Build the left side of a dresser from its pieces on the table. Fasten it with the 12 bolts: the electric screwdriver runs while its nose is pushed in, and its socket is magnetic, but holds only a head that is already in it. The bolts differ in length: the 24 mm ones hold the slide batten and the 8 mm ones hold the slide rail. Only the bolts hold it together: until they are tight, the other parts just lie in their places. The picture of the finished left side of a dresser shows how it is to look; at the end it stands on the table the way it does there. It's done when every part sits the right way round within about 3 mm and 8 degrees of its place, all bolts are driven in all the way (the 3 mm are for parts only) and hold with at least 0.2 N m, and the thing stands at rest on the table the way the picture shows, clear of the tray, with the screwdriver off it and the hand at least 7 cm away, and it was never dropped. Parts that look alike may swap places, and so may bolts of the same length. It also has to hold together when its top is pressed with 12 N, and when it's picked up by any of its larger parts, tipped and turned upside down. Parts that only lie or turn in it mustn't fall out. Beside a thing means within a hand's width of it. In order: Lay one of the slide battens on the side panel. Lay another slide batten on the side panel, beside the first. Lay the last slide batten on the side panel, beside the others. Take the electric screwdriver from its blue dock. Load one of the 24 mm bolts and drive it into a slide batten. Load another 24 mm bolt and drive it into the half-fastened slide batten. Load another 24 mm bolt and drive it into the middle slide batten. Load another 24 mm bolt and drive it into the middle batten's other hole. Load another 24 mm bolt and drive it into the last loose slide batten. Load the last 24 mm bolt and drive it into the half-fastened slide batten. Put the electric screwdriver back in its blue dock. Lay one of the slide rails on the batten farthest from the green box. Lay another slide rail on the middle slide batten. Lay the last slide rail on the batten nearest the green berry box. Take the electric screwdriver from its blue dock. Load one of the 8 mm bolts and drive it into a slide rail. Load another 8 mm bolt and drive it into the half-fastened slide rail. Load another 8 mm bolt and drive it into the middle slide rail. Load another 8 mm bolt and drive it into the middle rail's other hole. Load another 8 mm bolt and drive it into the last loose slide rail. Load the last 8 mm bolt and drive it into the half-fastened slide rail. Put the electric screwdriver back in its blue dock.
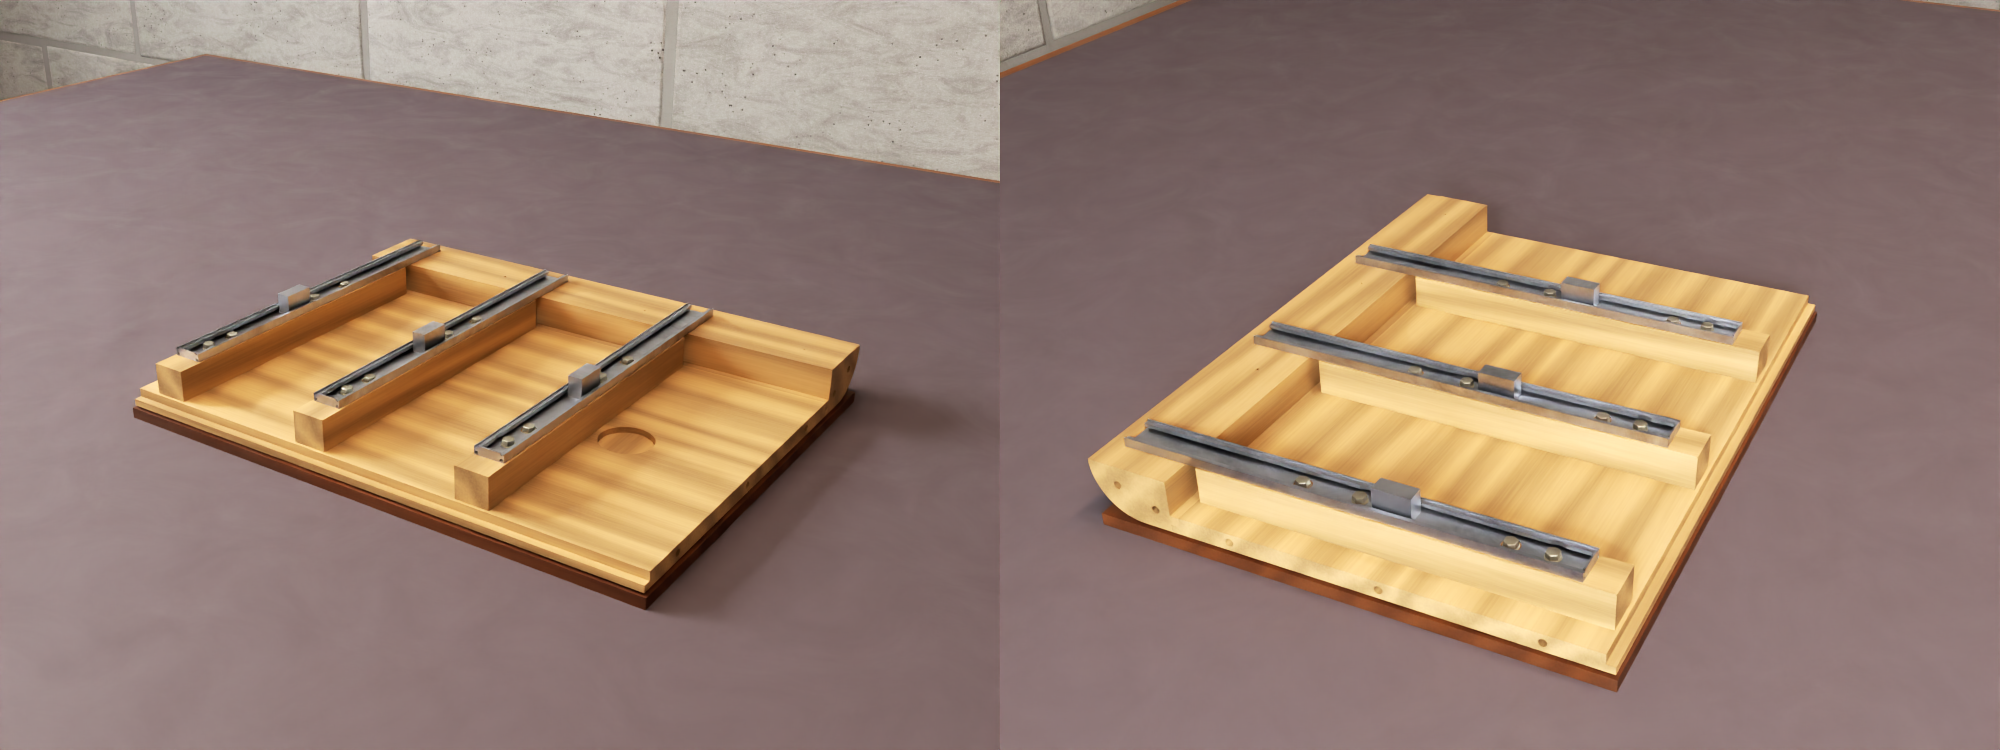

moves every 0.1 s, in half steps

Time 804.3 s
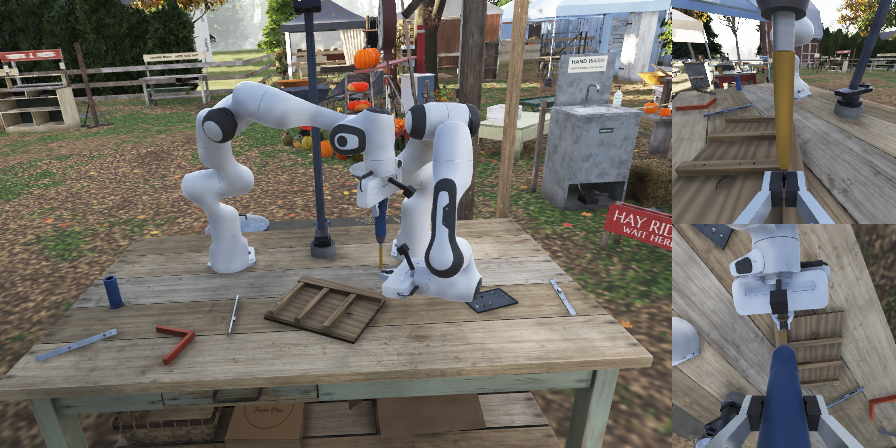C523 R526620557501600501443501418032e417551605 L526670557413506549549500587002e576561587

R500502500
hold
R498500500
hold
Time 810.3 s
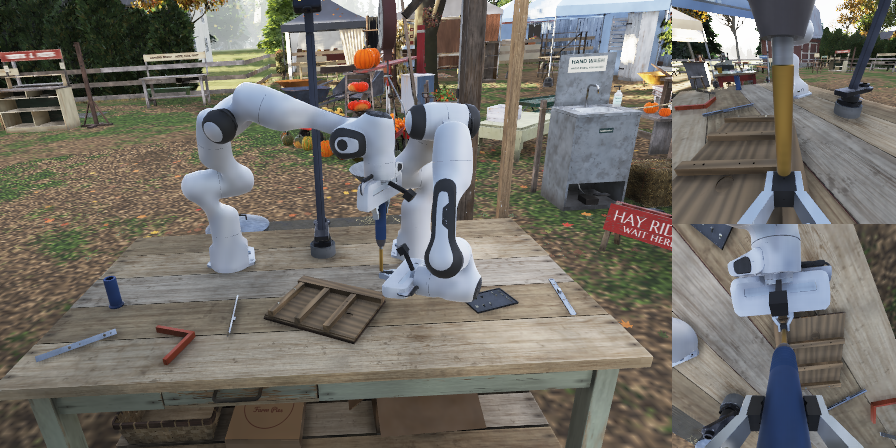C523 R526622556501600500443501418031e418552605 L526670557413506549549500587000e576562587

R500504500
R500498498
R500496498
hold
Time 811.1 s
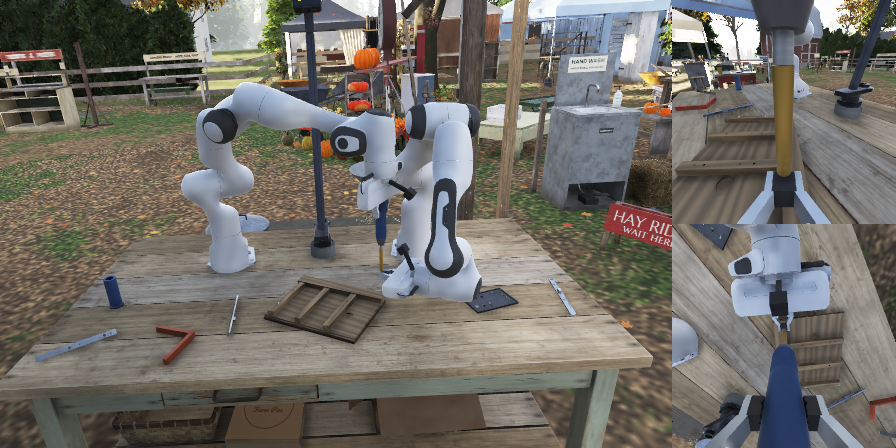C523 R527621556501600501443501418032e418552605 L526670557413506549549500587000e576561587

hold
hold
hold
hold
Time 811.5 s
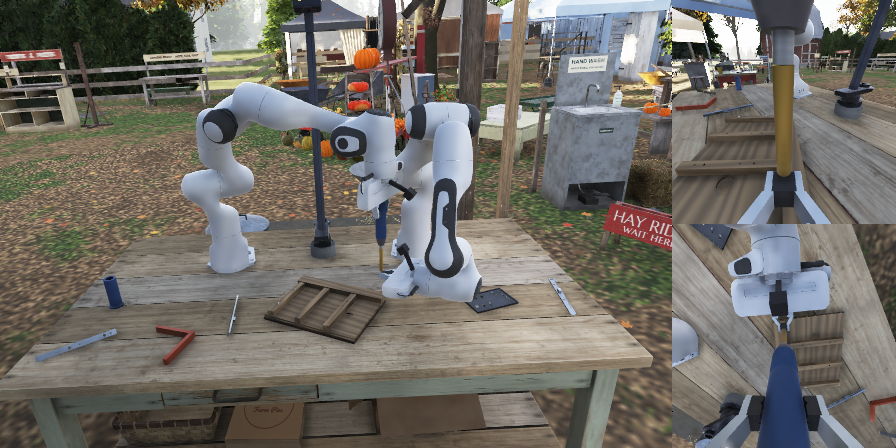C523 R527621556501600501443501418032e418552605 L526670557413506549549500587000e576561587

hold
hold
hold
hold
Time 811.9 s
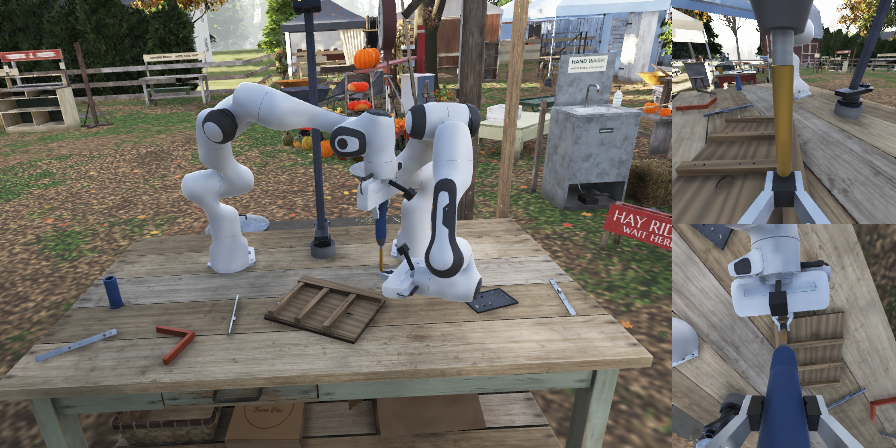C523 R527621556501600501443501418032e418552605 L526670557413505549549500587000e576561587

hold
hold
hold
hold
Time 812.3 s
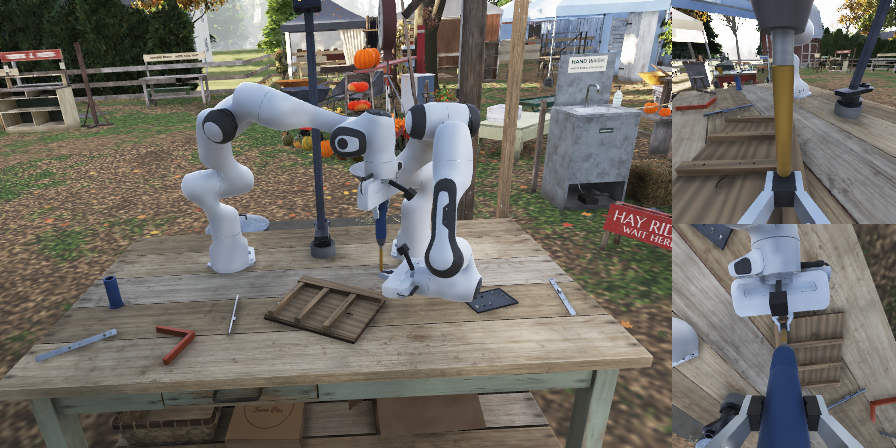C523 R527621556501600501443501418032e418552605 L526670557413506549549500587000e576561587

hold
hold
hold
hold
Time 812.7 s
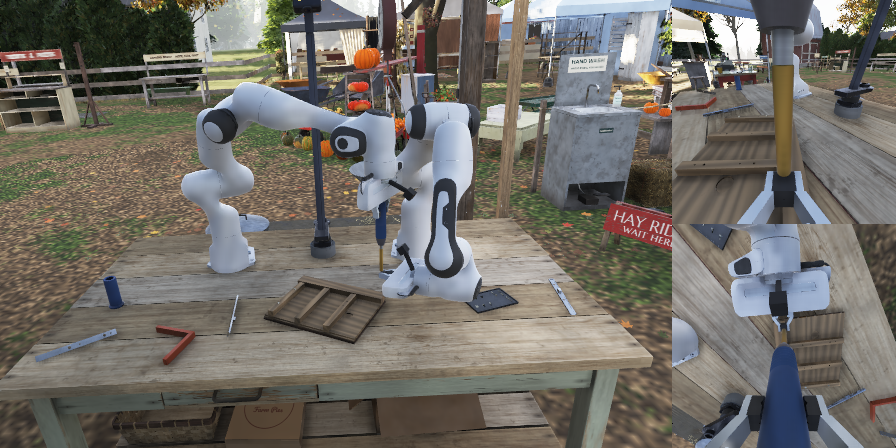C523 R527621556501600501443501418032e418552605 L526670557413506549549500587000e576561587

hold
hold
hold
hold
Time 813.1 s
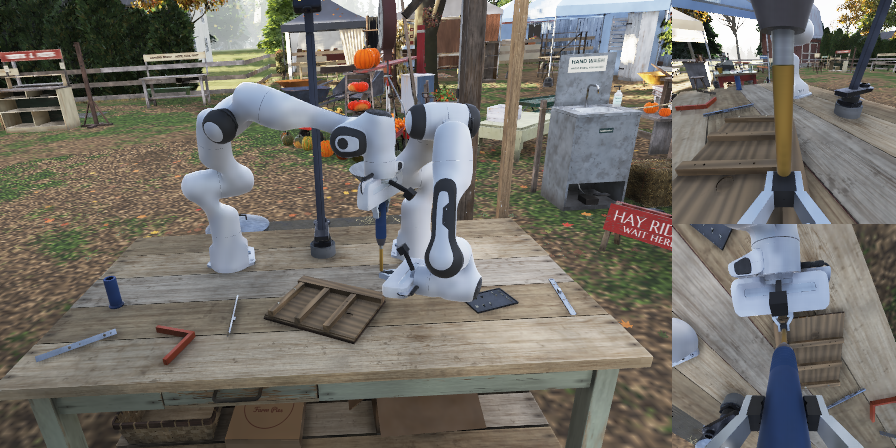C523 R527621556501600501443501418032e418552605 L526670557413506549549500587000e576561587

hold
hold
hold
hold
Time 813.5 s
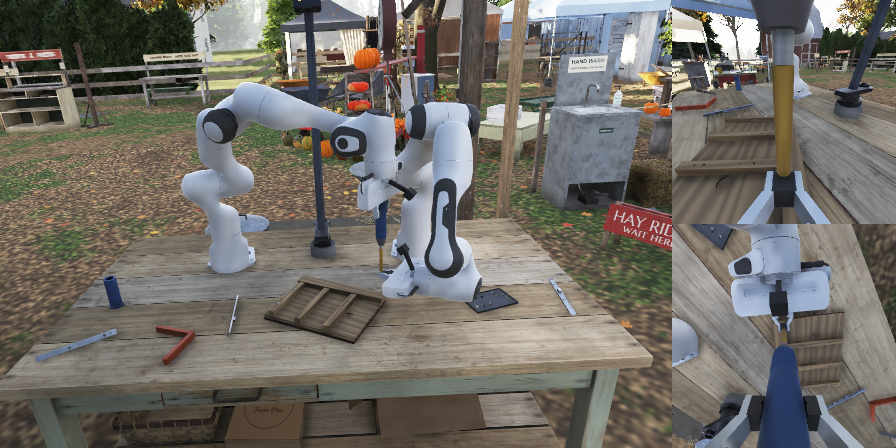C523 R527621556501600500443501418032e418552605 L526670557413506549549500587000e576561587

hold
hold
hold
hold
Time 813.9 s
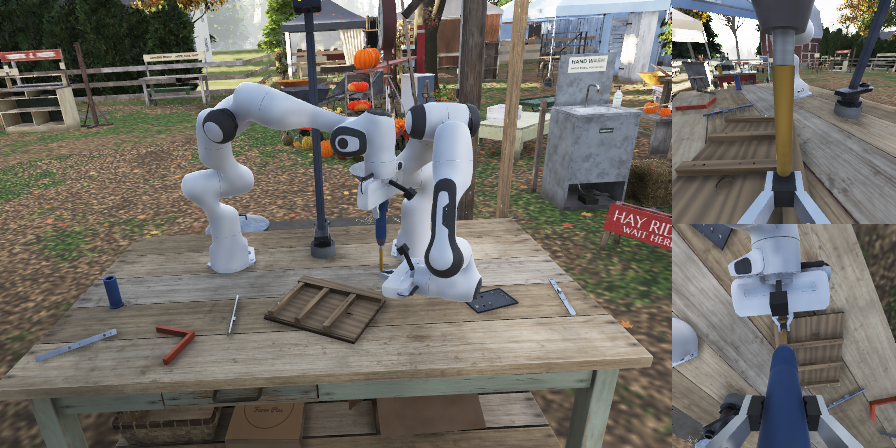C523 R527621556501600500443501418032e418552605 L526670557413506549549500587000e576561587

hold
hold
hold
hold
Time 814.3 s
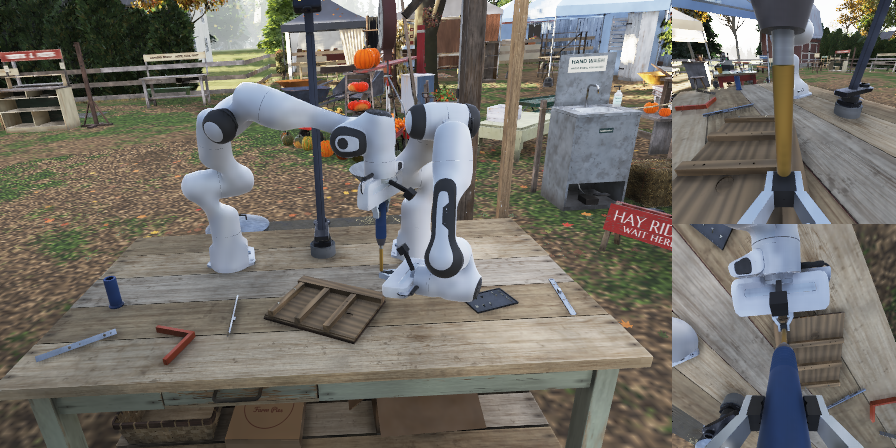C523 R527621556501600501443501418032e418552605 L526670557413506549549500587000e576561587

hold
hold
hold
R500500500
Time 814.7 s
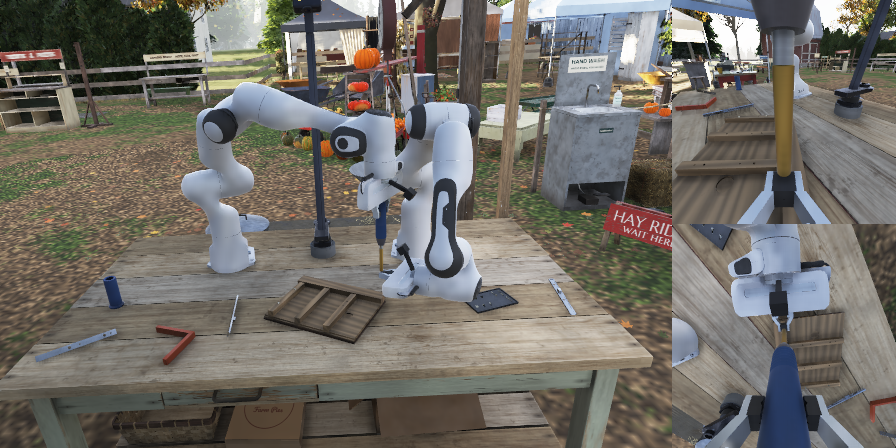C523 R527621556501600500443501418032e418552605 L526670557413506549549500587000e576561587

R500498500 L500500500500500500514
hold
hold
hold
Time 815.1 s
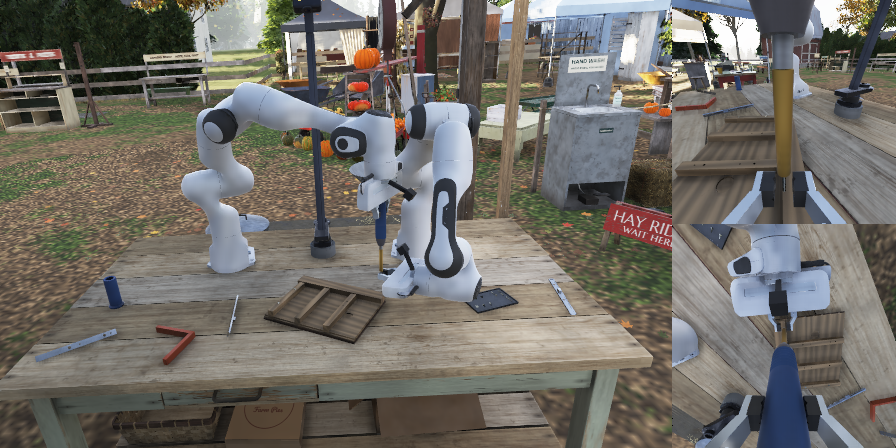C523 R527621556501600501443501418032e418552605 L526670557413506549549500587014e576561587

hold
R500496500
hold
R500496500
hold
R500494500 L511498495
R500494500 L528498487
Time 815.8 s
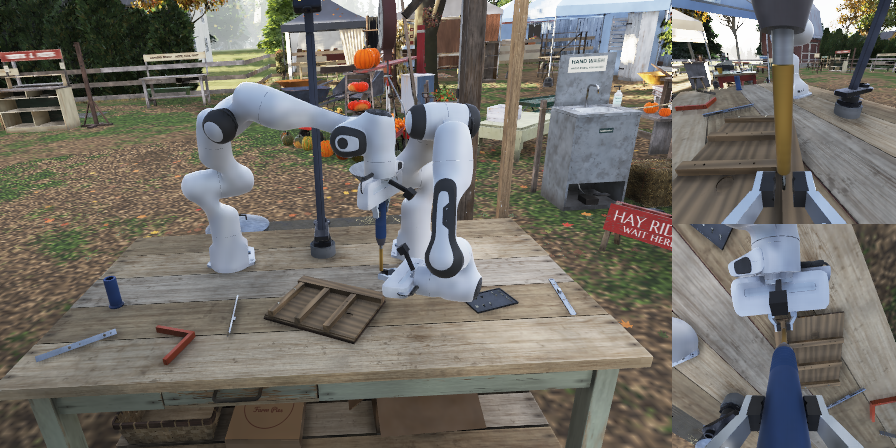C523 R527621556501600501443501418032e418552605 L526669557413506549549500587014e576561587

R489492505 L549502479486502502500
R475492511 L565506477465502504500
R452494517500504500500 L570506482449504506500
R431502520500510500500 L564508487441508507500
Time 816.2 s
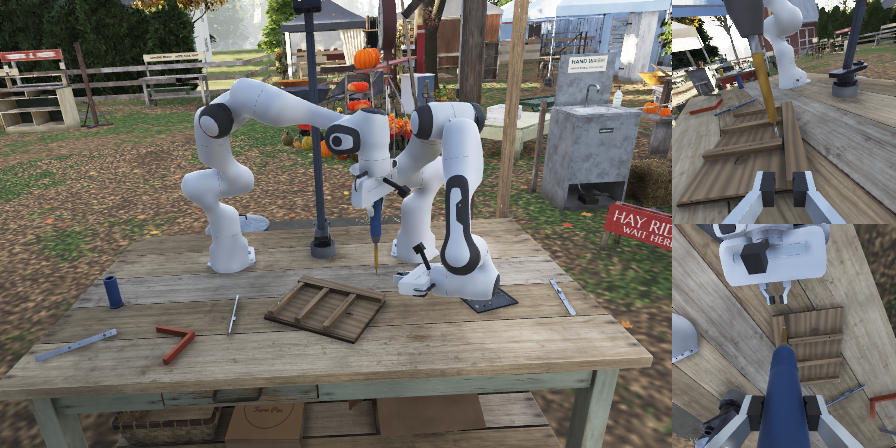C523 R523620558501600500443501418032e414548609 L537670553413512548550516585014e580561588

R415510521500518500500 L555510492439512507500
R407516520500524500500 L553510494439514507496
R404520515500530502500 L549510495441516507500
R406520514500530502500 L547510497441518505500
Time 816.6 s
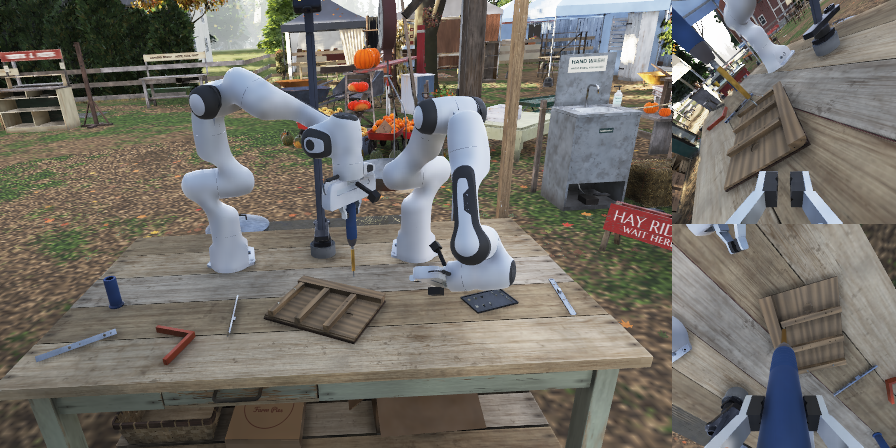C523 R505623562502600500432501427032e405539626 L549672551416528547554555564010e582558592

R406522515500530502500 L544510499441520505500
R408522516500528502500 L545508497443522506500
R418528515500524502500 L542510499443526504500
R434534511500518502500 L542510501443526504500
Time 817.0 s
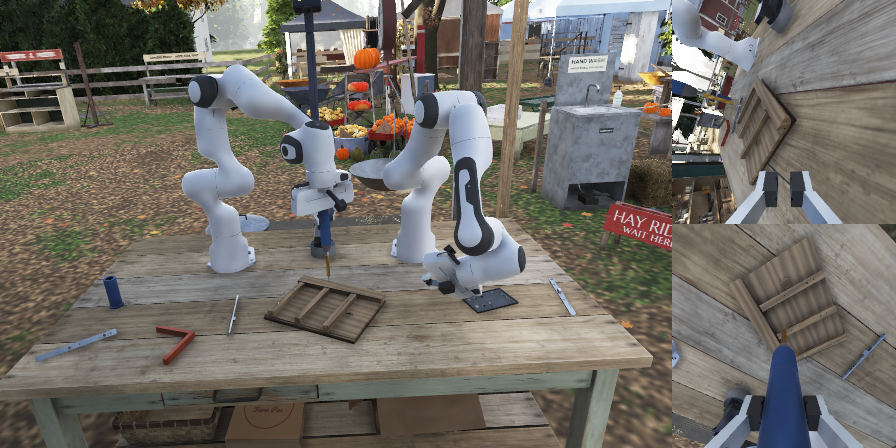C523 R483629565502600500416501445032e401536643 L560675551422546543558579520010e583554597

R459536507500510502500 L540508501445528504500
R483532504 L540510503447532502500
R498520502 L538508502447534502500
R500508500500500500500 L538508504450536500500
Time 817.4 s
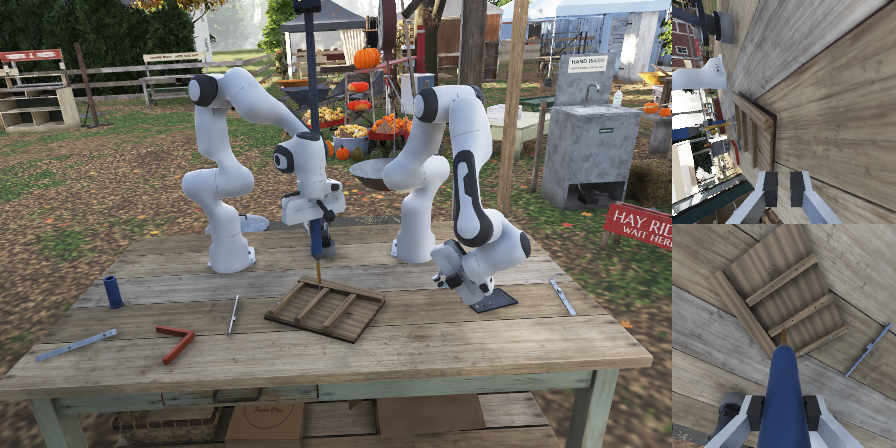C523 R478636566501600500414501449032e401536645 L568677551429559539556580479010e583550602

L538508504452536501500
L538508506452538501500
L540508506454540499500
L537506508456542497500
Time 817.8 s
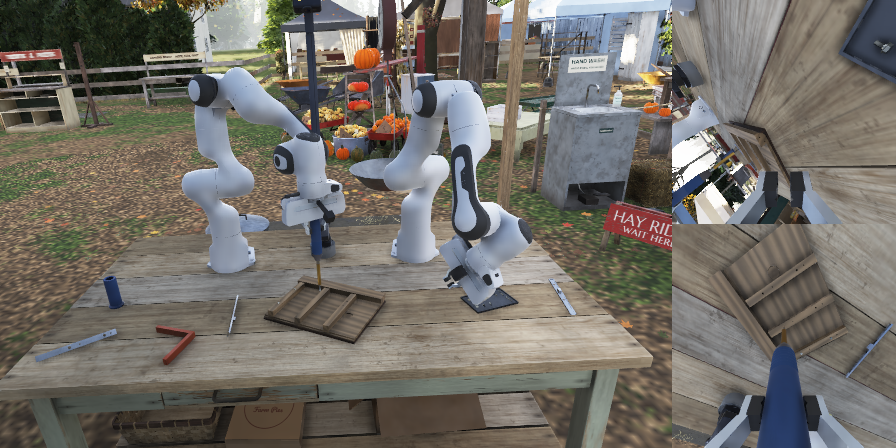C523 R478636566501600500414501449032e401536645 L577678552440573532540562433010e582547607

L537508508456544497500
L539508508458546497500
L539508510460548496500
L537506512462548494500
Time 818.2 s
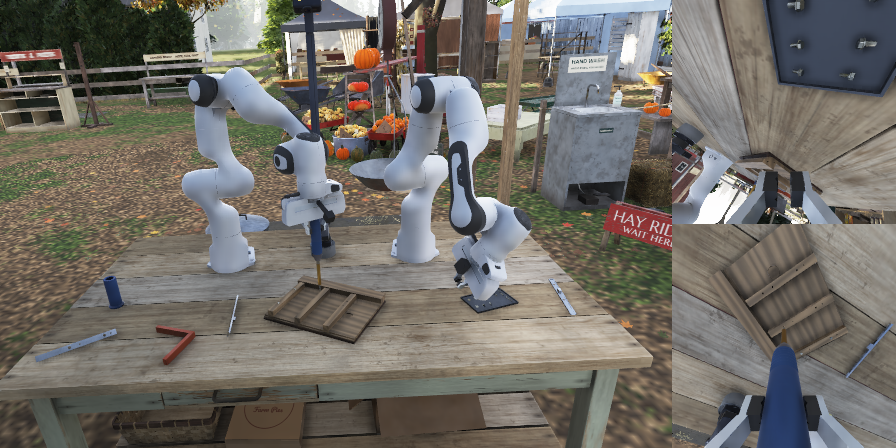C523 R478636566501600500414501449032e401536645 L584680554450582527517539410010e582545611

L537508512464550494500
L539508512465552492500
L539508514467552490500
L538506516469552490500
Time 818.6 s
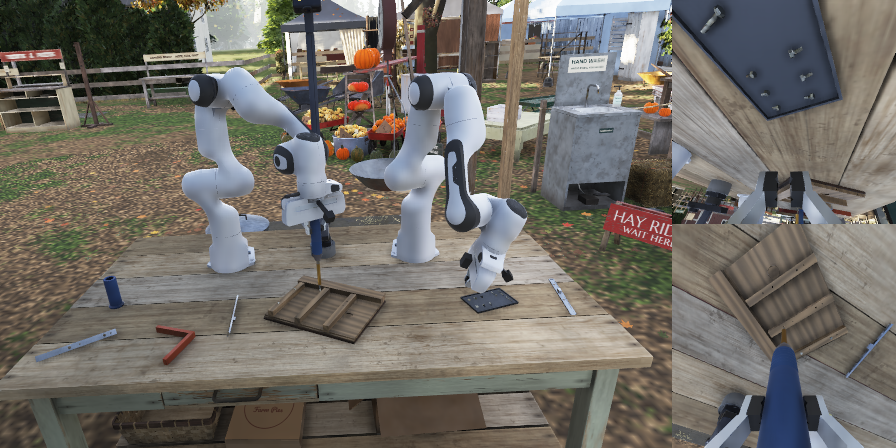C523 R478636566501600500414501449032e401536645 L593682557465592518477510403010e581542616

L540508519473554489500
L540508519475554487500
L542510519475556487500
L546512519478556485500
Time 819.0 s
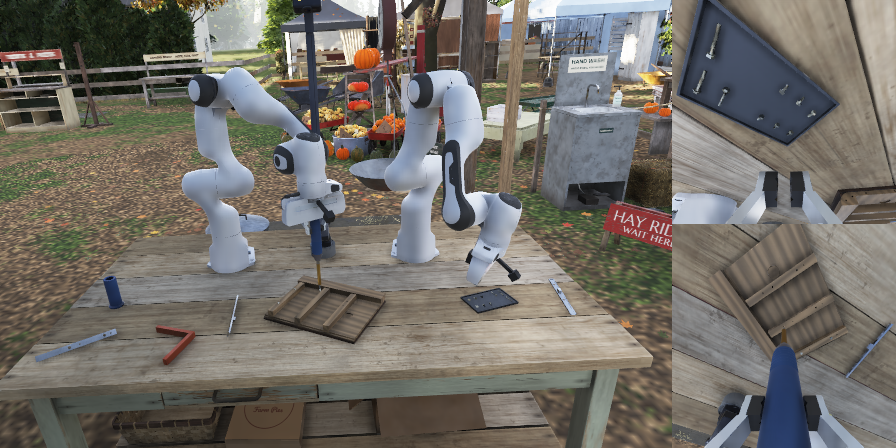C523 R478636566501600500414501449032e401536645 L602683561479597511439496421010e581541619

L548512522480556484500
L550514524482556484500
L551520526486552484500
L550526524488548485500
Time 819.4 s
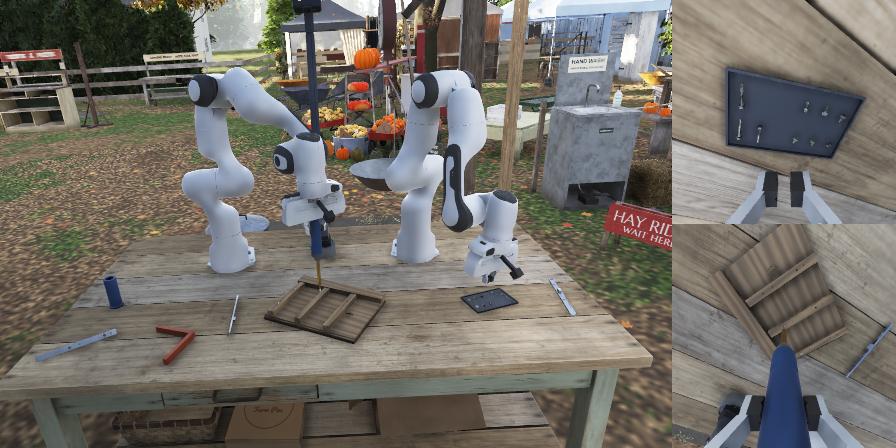C523 R478636566501600500414501449032e401536645 L613686565493600503412495453010e584542619

L536530516491534487500
L519532510497516492500
L506524505498506498500
hold
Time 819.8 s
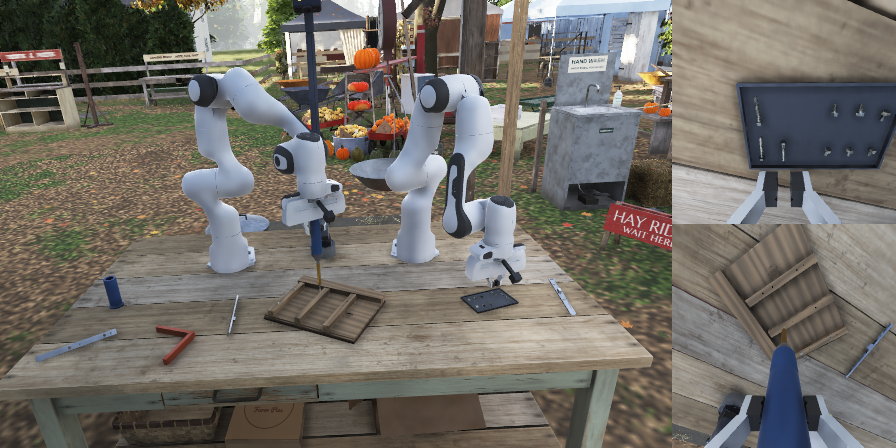C523 R478636566501600500414501449032e401536645 L618692568499600500405499469010e589545615

L500502500
hold
hold
hold
hold
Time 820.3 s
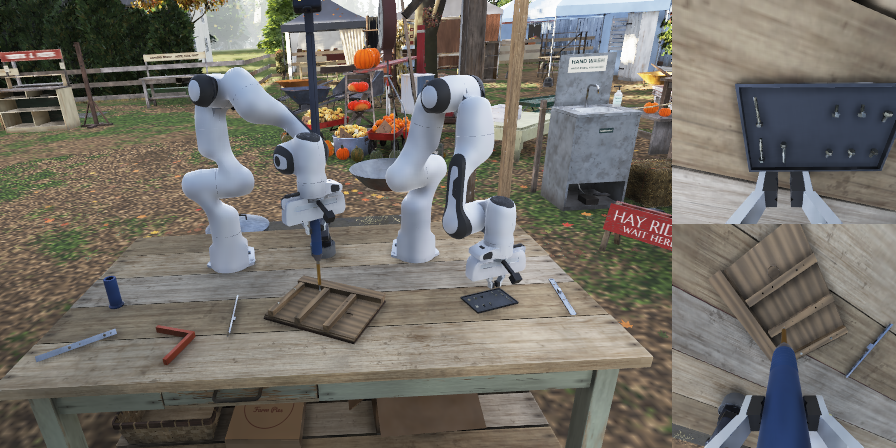C523 R478636566501600500414501449032e401536645 L618693568499600499405499469010e589545614

hold
hold
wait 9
L500500500
hold
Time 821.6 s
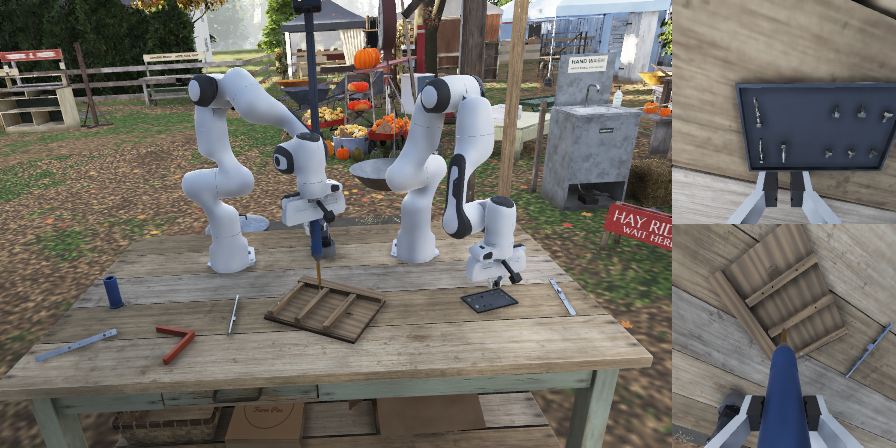C523 R478636566501600500414501449032e401536645 L618693568499600499405499469010e589545614

hold
hold
hold
hold
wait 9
